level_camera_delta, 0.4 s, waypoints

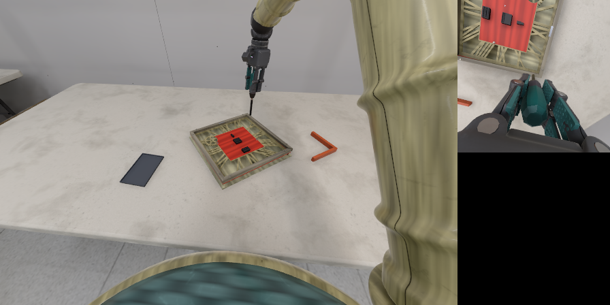R 107 311 727, -5 100 -3, -46 0 89, 27. Base. Head 6 44. Camera 1259, 0 70 71, 100 0 0

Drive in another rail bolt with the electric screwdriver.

R500505499499501501474 B500500500 E498500
